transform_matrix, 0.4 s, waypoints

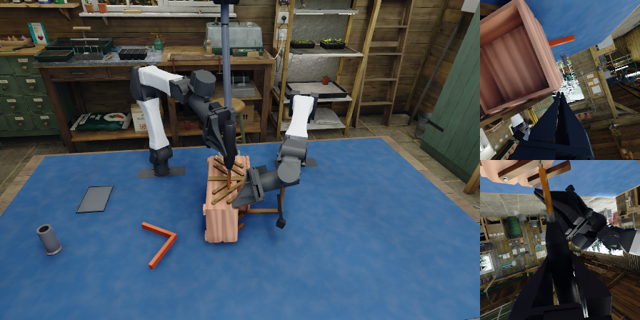R 413 -49 306, 82 47 -33, -50 87 0, 35. L 484 -38 166, -11 -95 -30, 80 -27 54, 3. Camera 1113 -134 744, -82 14 -55, 15 99 2
right matrix: -0.281 -0.499 0.820 0.413 -0.165 0.866 0.471 -0.049 -0.946 -0.003 -0.325 0.306; gripper: 0.035
left matrix: 0.588 0.800 -0.115 0.484 0.178 -0.267 -0.947 -0.038 -0.789 0.537 -0.299 0.166; gripper: 0.003

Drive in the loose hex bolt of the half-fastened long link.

right matrix: -0.279 -0.499 0.821 0.413 -0.163 0.867 0.471 -0.049 -0.946 -0.002 -0.323 0.302; gripper: 0.025
left matrix: 0.589 0.800 -0.113 0.484 0.180 -0.266 -0.947 -0.038 -0.788 0.537 -0.301 0.166; gripper: 0.004
